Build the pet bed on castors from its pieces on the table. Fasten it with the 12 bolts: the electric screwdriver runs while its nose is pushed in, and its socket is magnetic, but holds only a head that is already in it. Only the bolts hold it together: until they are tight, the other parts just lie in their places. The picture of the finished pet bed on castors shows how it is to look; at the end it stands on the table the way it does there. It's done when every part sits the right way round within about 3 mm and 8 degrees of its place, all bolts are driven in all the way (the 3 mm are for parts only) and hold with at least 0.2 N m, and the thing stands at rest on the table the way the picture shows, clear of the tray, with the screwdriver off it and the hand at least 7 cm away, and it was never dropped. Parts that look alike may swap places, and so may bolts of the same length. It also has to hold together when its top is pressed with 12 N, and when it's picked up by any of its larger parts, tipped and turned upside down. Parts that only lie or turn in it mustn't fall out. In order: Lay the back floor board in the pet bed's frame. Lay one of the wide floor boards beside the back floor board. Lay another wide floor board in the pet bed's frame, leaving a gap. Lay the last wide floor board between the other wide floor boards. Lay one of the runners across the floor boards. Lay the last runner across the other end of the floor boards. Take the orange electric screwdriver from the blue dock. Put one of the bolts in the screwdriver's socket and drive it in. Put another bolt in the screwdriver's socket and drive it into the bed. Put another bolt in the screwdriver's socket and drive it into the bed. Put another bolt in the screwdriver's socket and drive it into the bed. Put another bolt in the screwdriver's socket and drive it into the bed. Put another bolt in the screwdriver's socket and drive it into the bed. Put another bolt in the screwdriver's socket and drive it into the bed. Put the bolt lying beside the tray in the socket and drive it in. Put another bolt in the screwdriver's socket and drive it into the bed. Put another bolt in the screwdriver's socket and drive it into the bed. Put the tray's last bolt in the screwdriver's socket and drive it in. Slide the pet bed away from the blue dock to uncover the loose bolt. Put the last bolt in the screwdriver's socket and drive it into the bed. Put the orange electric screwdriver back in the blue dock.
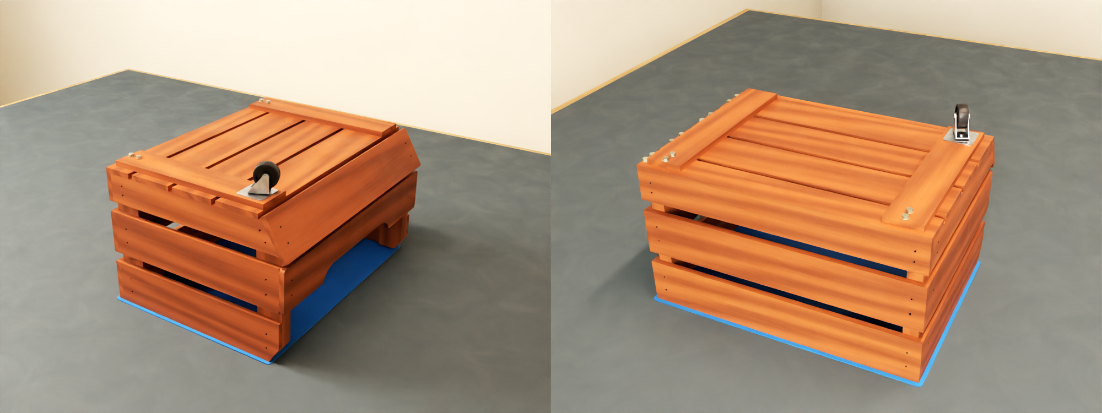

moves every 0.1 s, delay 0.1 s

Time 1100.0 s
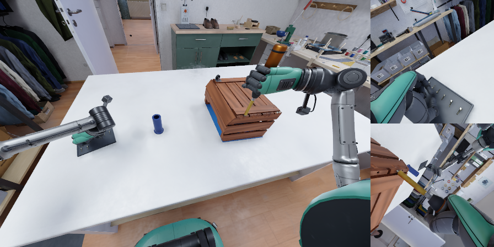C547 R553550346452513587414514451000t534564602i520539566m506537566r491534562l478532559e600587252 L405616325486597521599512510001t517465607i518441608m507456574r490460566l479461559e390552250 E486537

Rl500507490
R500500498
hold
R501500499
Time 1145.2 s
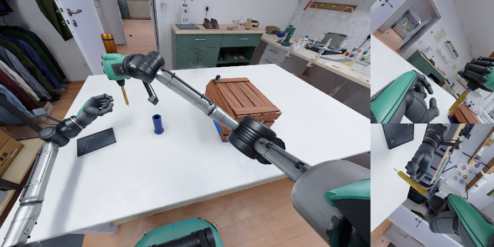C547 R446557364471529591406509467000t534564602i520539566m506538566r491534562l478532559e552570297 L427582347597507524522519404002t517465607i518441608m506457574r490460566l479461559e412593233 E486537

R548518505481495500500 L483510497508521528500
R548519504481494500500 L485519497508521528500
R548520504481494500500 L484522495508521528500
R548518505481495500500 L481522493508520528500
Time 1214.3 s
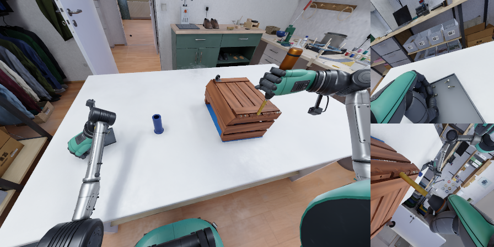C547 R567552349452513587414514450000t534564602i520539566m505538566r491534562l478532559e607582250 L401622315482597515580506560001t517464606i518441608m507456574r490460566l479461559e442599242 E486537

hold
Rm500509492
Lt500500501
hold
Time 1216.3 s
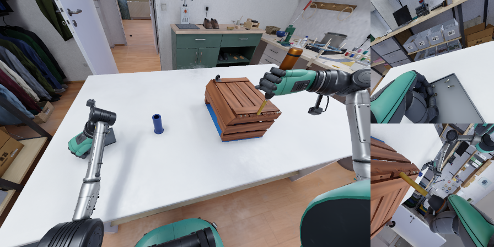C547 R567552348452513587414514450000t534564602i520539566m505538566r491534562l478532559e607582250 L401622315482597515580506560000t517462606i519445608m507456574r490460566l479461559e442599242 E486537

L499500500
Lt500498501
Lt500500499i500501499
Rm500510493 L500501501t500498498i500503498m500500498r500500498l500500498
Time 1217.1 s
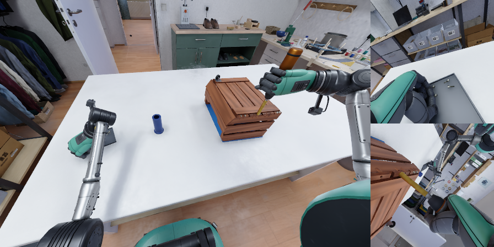C547 R567552348452513587414514450000t534564602i520539566m505538566r491534562l478532559e607582250 L401622315482597515580506560000t518461606i519448608m507456571r490460563l479461557e442599242 E486537

Lt500497499m500500497
Lm500500497r500500497l500500498
Lm500500497l500499498
Lm500500497r500499498
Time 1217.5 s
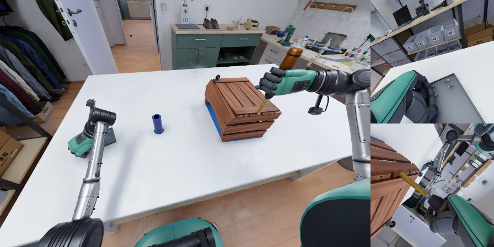C547 R567552348452513587414514450000t534564602i520539566m505537566r491534562l478532559e607582250 L401622315482597515580506560000t518461606i520448608m507456567r490460560l479460554e442599242 E486537

hold
Lr500499499l500499499
Lm500499499r500499499
Le524498503
Rl501508489
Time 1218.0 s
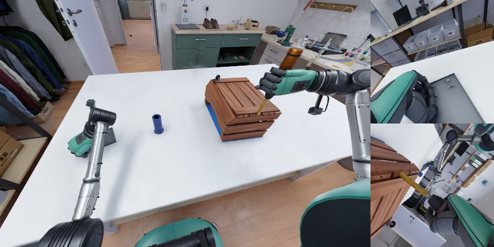C547 R567552348452514587414514450000t534564602i520539566m505537566r491534562l478532559e607582250 L401622315482597515580506560000t518461606i520448608m507455565r490458558l479459552e445599242 E486537

R500504501
L500501500
hold
hold
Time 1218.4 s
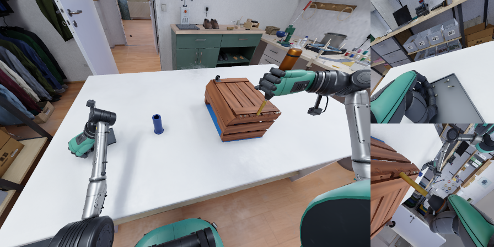C547 R567552349452513587414514450000t534564602i520539566m505538566r491534562l478532559e607582250 L401622315482597515580506560000t518461606i520448608m507455564r490458558l479459552e448598242 E486537

hold
hold
hold
hold
Rm501510493r500510493
hold
hold
Rm500510493r499510493
Rl500508489
hold
Rm499510493
hold
hold
hold
Rr498510492
hold
hold
hold
hold
hold
Ri500508491
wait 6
R500502501r499510493 L500500500
R500501501 L500498500e494501500
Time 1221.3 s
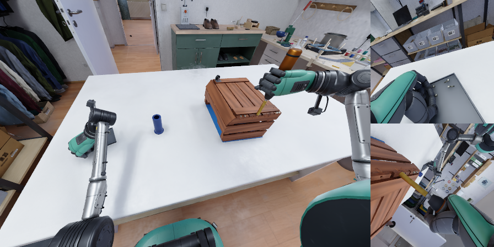C547 R567552349452514587414514450000t534564602i520539566m505538566r490534562l478532559e607582250 L401622315482597515580506560000t518461606i520448608m507455564r490458558l479459552e448598242 E486537

R500499500i501508491 L500493500
R500498499 L499488501t500496498e490500501
R501496499 L497482499503503499500e485501496
R501496499 L493478497507506498500e481504488
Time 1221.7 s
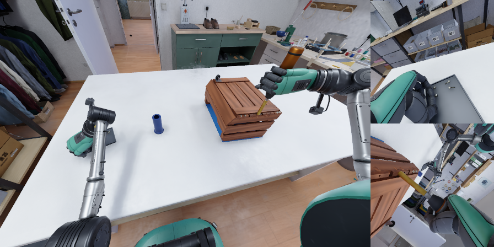C547 R567551348452513587414514450000t534564602i520539566m505538566r490534562l478532559e607581249 L401618315482597515580506559000t518461606i520448608m507455564r490458558l479459552e443599242 E486537

R500494499 L488476494512510497500
R499491499r499510492 L484475492517514496500
R496488499 L484477492519516495500
R491486500 L486478493519516495500e487509470
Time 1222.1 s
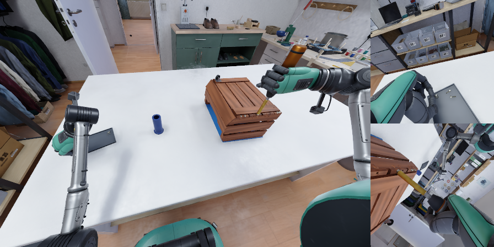C547 R567549348452512587414514450000t534564602i520539566m505538566r491534562l478532559e607581250 L396608313491593536589491545000t518461606i520448608m507455564r490458558l479459552e438603232 E486537

R480485502500501499500 L492480497519516495500e479507469
R468485503500502499500m500509492 L498482501520516495500e475504467
R458485504500503500500 L503484504520516495500e476502466
R453486504499503500500 L505486506520516495500t501497498e484501468
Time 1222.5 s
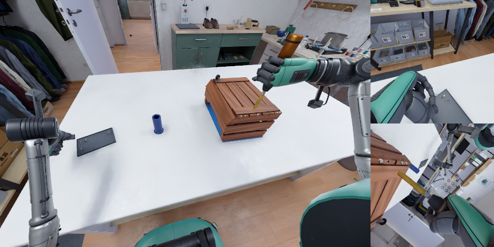C547 R557543349454512588413515452000t534564602i520539566m505537566r491534562l478532559e608578254 L394600314508579560595476519000t517461606i520448608m507455564r490458558l479459552e429604219 E486537

R452487504499503500500l499507489 L508488508519516495500
R452487504500502500500m500510493 L511490510519516495500
R452487504500502500500 L516494514520516495500e501501476
R451488504500503500500i501507490 L520499518520516494500
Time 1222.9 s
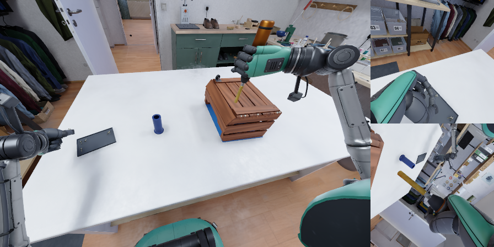C547 R537538352457512589412514456000t534564602i520539566m506537566r491534562l478532559e609572261 L399594318529559575594468489000t518461606i520449608m507455564r490458558l479459552e428605209 E486537

R450492504500503500500l500508489 L523503521520516494500
R450496504500502501500 L525504523520516494500
R451499504500502501500 L526504524520516495500
R450500504500502500500 L527504524520517495500
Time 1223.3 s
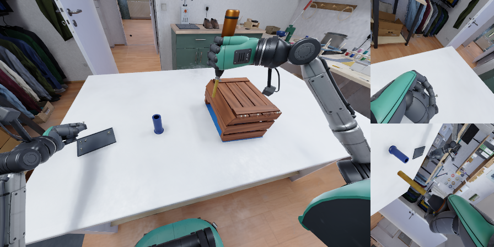C547 R517535354461512591410514460000t534564602i521539566m506537566r491534562l478532559e605568273 L410593327551534579585469458000t518461606i520449608m507455564r490458558l479459552e429605204 E486537

R449500504500502500500 L526504524520517495500
R449500504500502500500l500508488 L526504524520516494500e472491503
R453500504500502500500 L524504523519515494500
R457500503499502500500l501508488 L521505521516513495500e479492516
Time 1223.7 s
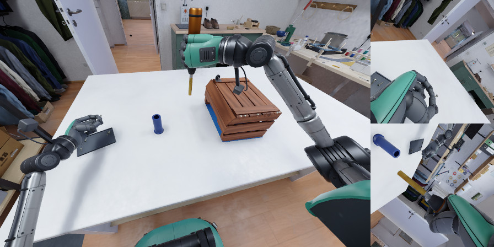C547 R496536356464512593408515463000t534564602i521539566m506537566r491534562l478532559e591570285 L422593337571508570570479432000t518461606i520449608m507455564r490458558l479459552e419602205 E486537

R458501503499503500500i500508491 L519506521515512496500e505502527
R454502504 L522504523516513496500
R451504505500502500500 L522498521516513496500e528505539
R451506505500503500500e453507510 L517492515513510497500e516500530
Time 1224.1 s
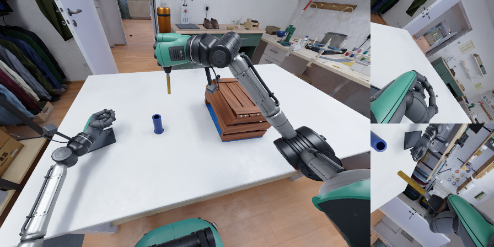C547 R478537358467512594407515466000t534564602i520539566m506537566r491534562l478532559e574572292 L431594346583488555554492417000t518461606i520449608m507455564r490458558l479459552e425603219 E486537

R451510503500503500500l500507489 L510489508508505498500
R451513501499503500500 L504489503503502499500
R452514502500503500500 L501490500
R452515503500502500500m499510493e462499502 L500494500e493498499
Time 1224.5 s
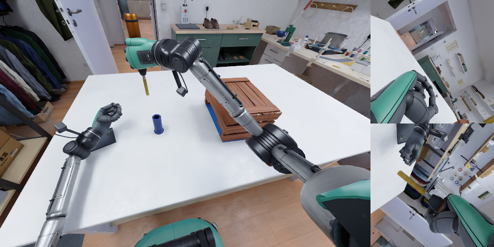C547 R458542360472512595406515470000t534564602i520539566m506537566r491534562l478532559e556574294 L435590349586481547548499412000t518461606i520449608m507455564r490458558l479459552e426603223 E486537

R452516503500502500500e469489506 L500497500
R453516503500502500500e471485507
R458515503500502500500
R467513502
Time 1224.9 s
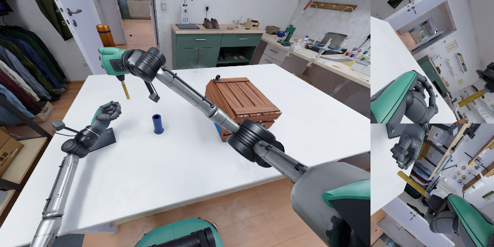C547 R439549362475512596405515474000t534564602i520539566m505537566r491534562l478532559e543570296 L435589349586481547548499412000t518461606i520449608m507455564r490458558l479459552e425602223 E486537

R479509500499501500500
R491505500
R498503499
R500501499
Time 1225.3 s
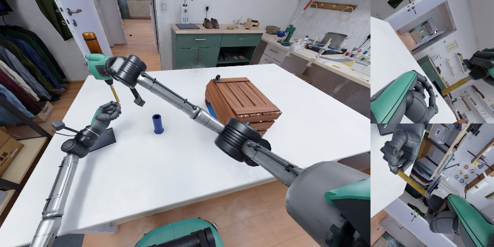C547 R431552363477512597404515475000t534564602i520539566m505537566r491534562l478532559e538570294 L435589349586481547548499412000t518461606i520449608m507455564r490458558l479459552e425602223 E486537

L501499499
hold
Rm500510493
Rl501508489
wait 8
Rl500507490
hold
hold
Rr498510493
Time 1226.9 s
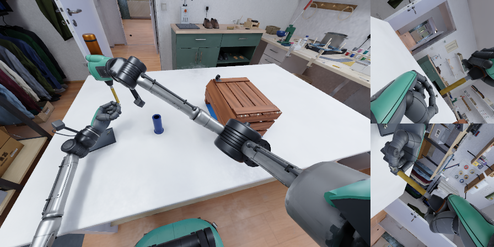C547 R431553363477512597404515475000t534564602i520539566m506537566r490534562l478532559e538570294 L435589349586481547548499412000t518461606i520449608m507455564r490458558l479459552e425602223 E486537

hold
hold
hold
hold
Rr499510493
hold
hold
hold
hold
hold
hold
Rr499510492
hold
hold
hold
hold
hold
Rl501508489
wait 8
Rm499510493
hold
hold
Rl499510489
hold
hold
hold
Rm500510493
Ri501508491
hold
L500498500500500499500t501495498i501504497r499499499
L499497499499500497500m500500499l500500499
L500496499499500496500
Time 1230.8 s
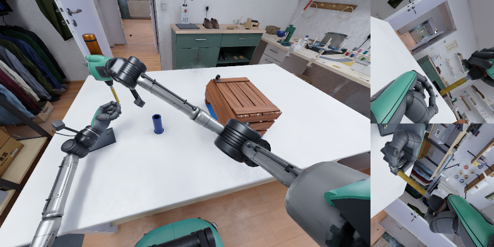C547 R431553363477512597404515475000t534564602i520539566m505538566r491534562l478532559e538570294 L435588349586480548548499412000t518461606i520449608m507455564r490458557l479459552e425602223 E486537

Rl499509488 L501497499500500496500i500505497r500499499
L501497500501500497500m500500499
L500498500501500498500
hold
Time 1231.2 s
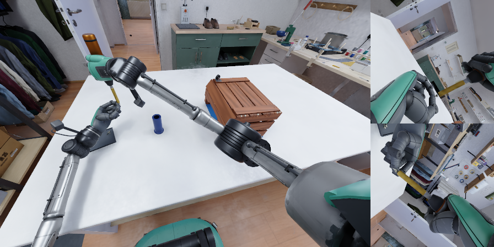C547 R431553363477512597404515475000t534564602i520539566m505538566r491534562l478532559e538570294 L435587349585476548548496412000t518461606i520449608m507455563r490457556l478459551e426603223 E486537

hold
hold
hold
hold
hold
Rl500510488
hold
hold
hold
hold
hold
Rl500509488
hold
Rm500510493
Ri500508491
hold
hold
hold
hold
hold
hold
Rl499509488
hold
hold
hold
hold
hold
Rl500509488
L500499499
hold
hold
hold
hold
hold
Ri501507491
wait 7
Lt500495497
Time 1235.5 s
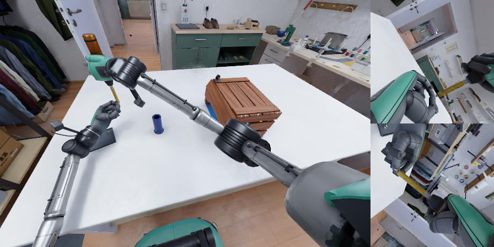C547 R431553363477512597404515475000t534564602i520539566m506538566r491534562l478532559e538570294 L435587348585476547548496412000t518461606i519449608m507455563r490457556l478459551e426603223 E486537

hold
Rm499510493
hold
hold
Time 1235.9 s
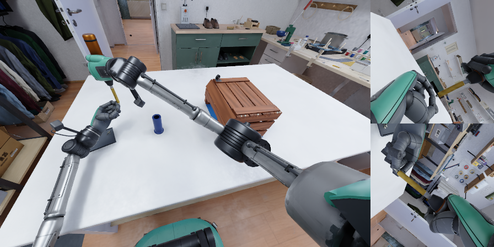C547 R431553363477512597404515475000t534564602i520539566m505537566r490534562l478532559e538570294 L435587348585476547548496412000t518461606i519449608m507455563r490457556l478459551e426603223 E486537

hold
Rr498510493
hold
hold
Rr499510493
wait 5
Rm500510492
hold
Ri500508491 L501499499
L501498499
Rm500510493
Rr499510492
hold
L500498499
hold
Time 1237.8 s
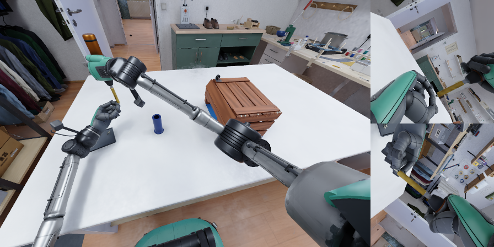C547 R431553363477512597404515475000t534564602i520539566m506537566r491534562l478532559e538570294 L435586348585476547548496412000t518461606i519449608m507455563r490457556l478459551e426603222 E486537

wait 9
Rl501509489 L500498500
hold
hold
hold
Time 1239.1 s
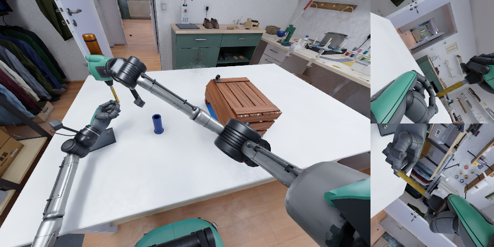C547 R431553363477512596404515475000t534564602i520539566m506537566r491534562l478532559e538570294 L435586348585476547548496412000t518461606i519449608m507455563r490457556l478459551e426603222 E486537

Ri501507490
Rl500509488
hold
Rm499510493r499510493
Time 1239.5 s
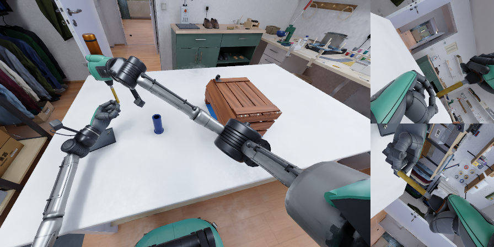C547 R431553363477512596404515475000t534564602i520539566m505537566r491534562l478532559e538570294 L435586348585476547548496412000t518461606i519449608m507455563r490457556l478459551e426603222 E486537

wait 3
Rl499509489
hold
hold
Ri500508491m500510493l500508489
hold
hold
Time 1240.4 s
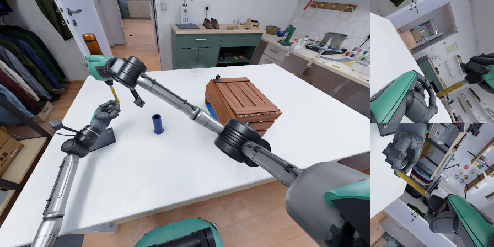C547 R431553363477512596404515475000t534564602i520539566m505537566r491534562l478532559e538570294 L435586348585476547548496412000t518461606i519449608m507455563r490457556l478459551e426603222 E486537

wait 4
Rl501507489
L501498499
Rr498510492
hold
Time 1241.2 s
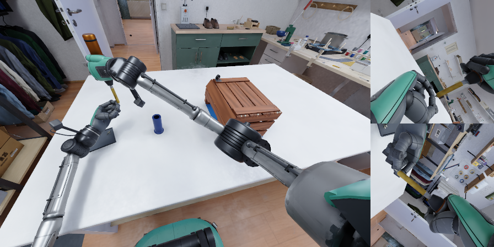C547 R431553363477512596404515475000t534564602i520539566m505537566r491534562l478532559e538570294 L435586348585476547548496412000t517460606i519448608m507455563r490457556l478459551e426603222 E486537

R500499500 L500499500
hold
R500499500500500501500
hold
hold
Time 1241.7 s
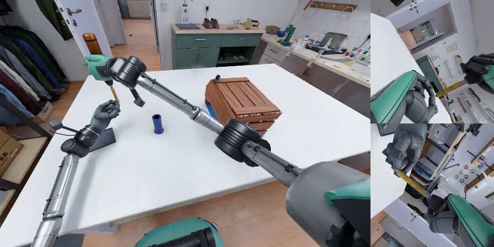C547 R431553363477512596404514475000t534564602i520539566m505537566r490534562l478532559e538570294 L435586348585476547548496412000t517460606i519448608m507455563r490457556l478459551e426603222 E486537

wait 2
Rr499510493
hold
Ri501508491
L501499499
L501498499
Rl500507489
hold
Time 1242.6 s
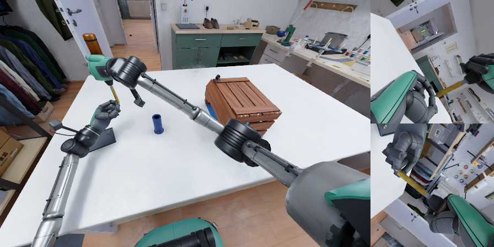C547 R431553363477512596404515475000t534564602i520539566m505537566r490534562l478532559e538570294 L435585348585475547548496412000t517461606i519448608m507455563r490457556l478459551e426603222 E486537

Rr499510492
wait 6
Lt502495497
L500498499t502492496i501507496m500500501r500501500
Rl501507489 L500497499t503487492i503512492r500501501l500500501
L501496498499500501500t503483488i504516488
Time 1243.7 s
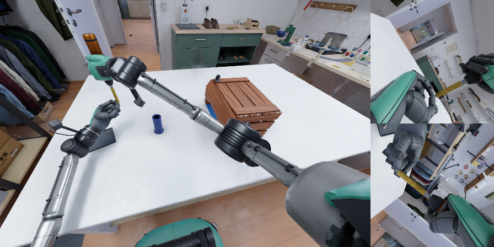C547 R431553363477513596404514475000t534564602i520539566m505537566r491534562l478532559e538570294 L435585348585475547548496412000t517460606i519449608m507455563r490457556l478459551e425603222 E486537

L501495498r500500499
L500494498500500501500t503482488r500499499l500500499
L501494499500500501500m500500499
L501494499
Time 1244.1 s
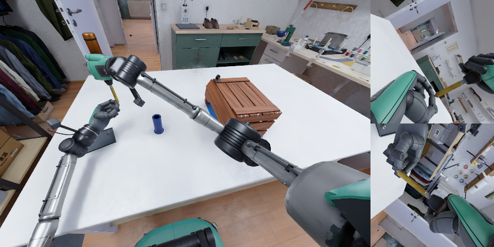C547 R431552363476513596404514475000t534564602i520539566m505537566r491534562l478532559e537570295 L435584348585477548548496412000t517460606i519448608m507455563r490457556l478459551e424602221 E486537

Li504517488
L500496499
hold
L501497500t504485490i504517488
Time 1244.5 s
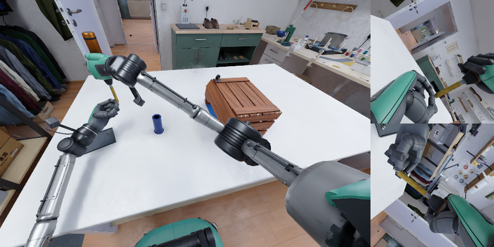C547 R431552363476514596404514474000t534564602i520539566m505537566r491534562l478532559e537569295 L435583347585477548548496412000t517458605i519450607m507455563r490457556l478459551e423602221 E486537

Lt503485490
Lt503484490i504515489
Lt503484489i504515488
Lt503484490i504515489
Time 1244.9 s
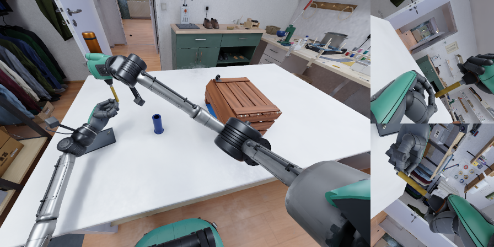C547 R431552363476513596404515474000t534564602i520539566m505537566r491534562l478532559e538569295 L435583347585477548548496412000t517458605i519450607m507455562r490457556l478459551e423602221 E486537

Rr499510493 Lt503485490
hold
Li503514489m500500501
hold
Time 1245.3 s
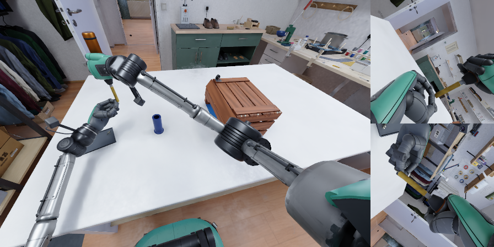C547 R431552363476513596404515474000t534564602i520539566m505537566r491534562l478532559e538569295 L435583347585477548548496412000t517458605i519450608m507455562r490457556l478459551e423602221 E486537

hold
Li503515489
L501500500
L501503501l500500501
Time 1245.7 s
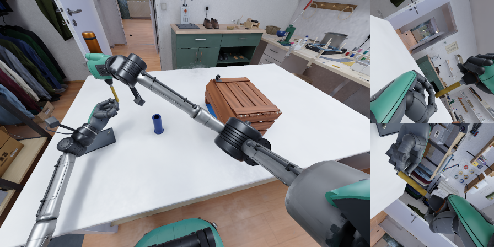C547 R431552363476513596404515474000t534564602i520539566m505537566r491534562l478532559e538569295 L435583347585477548548496412000t517458605i520450607m507455563r490457556l478459551e423602221 E486537

Ri500508491 L501504501501500499500t502489493i502510492m500500502r500501502l501500501
L501504501t501498498i500501497m500500506r500502505l501502505
L501504501500500499500t500506501i499493500m499499507r500501506
L500503501t500507501i499492500m499501508r500501504l501502507
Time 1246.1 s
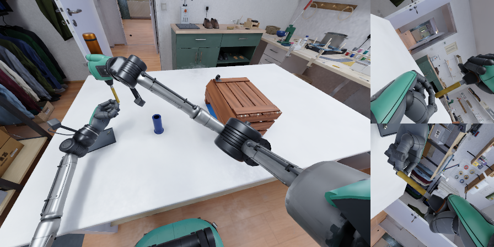C547 R431553363476513596404515475000t534564602i520539566m505537566r491534562l478532559e538570295 L435585348585476547548496412000t517458605i519449607m507455567r490458560l478460554e425603222 E486537

L499504500499500501500i499494501
L499504499499500502500t500504501m500501504r500500502l500500503
Rr499510492 L500505499499500503500r500500502
L500506499500500504500r500500502
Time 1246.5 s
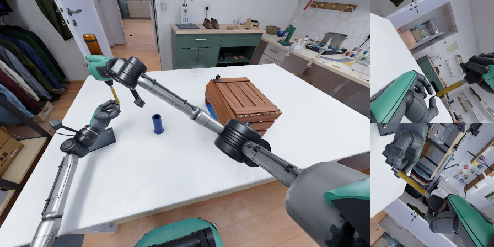C547 R431553363477512596404514475000t534564602i520539566m505538566r491534562l478532559e538570294 L435586348585477547548496412001t517465606i518442608m506456574r490459563l479461559e425602222 E486537

L500506500501500504500r500500502
L500505500501500503500r500501501
Lr500501501
Lr500501501
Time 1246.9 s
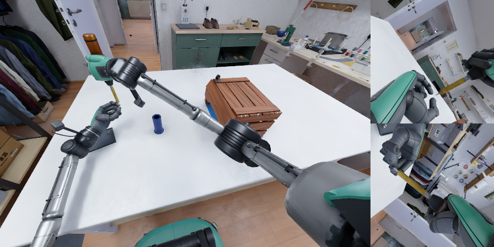C547 R431553363477512597404514475000t534564602i520539566m505538566r491534562l478532559e538570294 L435589348586481547548499412001t517465606i518442608m506456574r490459565l479461559e425602222 E486537

hold
hold
Ri501508491
hold
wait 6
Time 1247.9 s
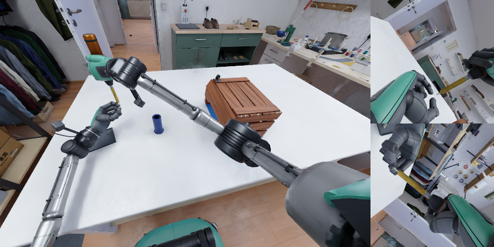C547 R431553363477512597404514475000t534564602i520539566m505538566r491534562l478532559e538570294 L435589348586481547548499412001t517465606i518442608m506456574r490460566l479461559e425602222 E486537

Rr498510492
hold
hold
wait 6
Rr499510493
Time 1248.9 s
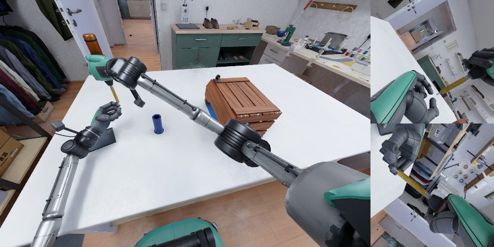C547 R431553363477512597404514475000t534564602i520539566m505538566r491534562l478532559e538570294 L435589348586481547548499412001t517465606i518442608m506456574r490460566l479461559e425602222 E486537

hold
hold
Rl500507489
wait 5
Rr499510492
Rm500510493
hold
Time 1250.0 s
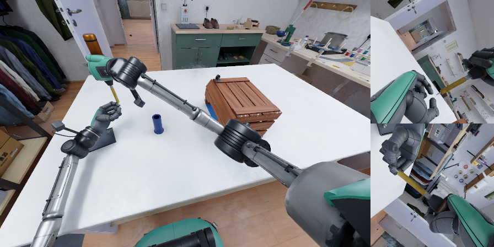C547 R431553363477512597404514475000t534564602i520539566m505538566r491534562l478532559e538570294 L435589348586481547548499412001t517465606i518442608m506456574r490460566l479461559e425602222 E486537

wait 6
Ri500507490
hold
Rl501507489
hold
hold
